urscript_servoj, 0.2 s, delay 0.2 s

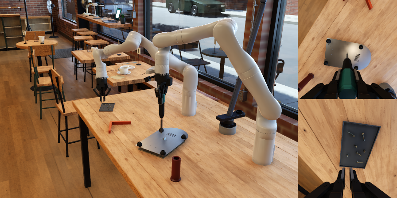R joints -25 60 40 64 -48 80 -43, 551 -666 840, 9 26 -96, -94 33 0, 10. L joints 35 34 -21 71 12 78 -4, 421 -54 1021, -1 0 -100, -79 -62 0, 27. Camera 1146 1254 1576, -42 -84 -35, -90 44 0
servoj([-0.4368, 1.0387, 0.6957, 1.1122, -0.8416, 1.3966, -0.7457]) # right
rq_move(225) # right
servoj([0.6107, 0.5905, -0.3699, 1.2370, 0.2065, 1.3565, -0.0648]) # left
rq_move(173) # left

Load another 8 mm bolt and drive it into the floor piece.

servoj([-0.4327, 1.0431, 0.6931, 1.1365, -0.8522, 1.3652, -0.7430]) # right
servoj([0.6106, 0.5903, -0.3702, 1.2347, 0.2062, 1.3592, -0.0639]) # left
rq_move(203) # left
